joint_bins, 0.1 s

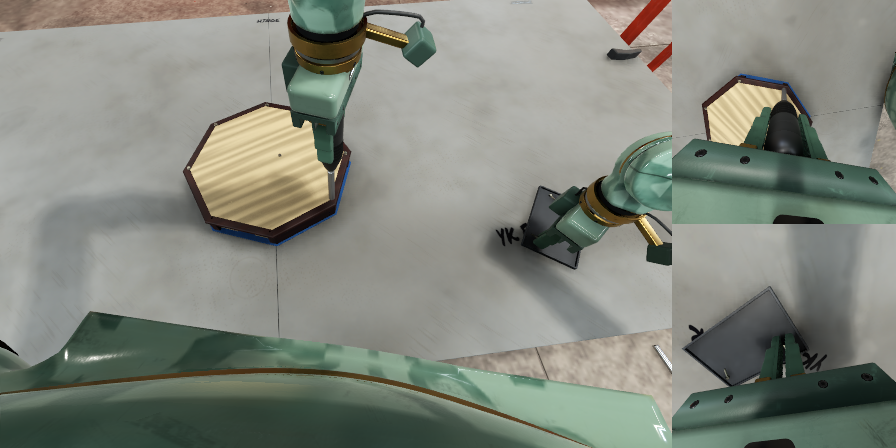R joints 97 72 -110 118 99 -82 24, 415 -343 15, 0 1 -100, -76 65 0, 6. L joints 120 23 -101 111 -105 97 -42, 432 52 194, 0 0 -100, -99 15 0, 36. Torso joints 236. Base. Camera 171 8 488, 43 6 -90, 14 -99 0

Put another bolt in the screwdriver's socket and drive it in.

130 130 129 129 131 126 127 0 128 128 128 128 128 128 128 34 128 128 128 128
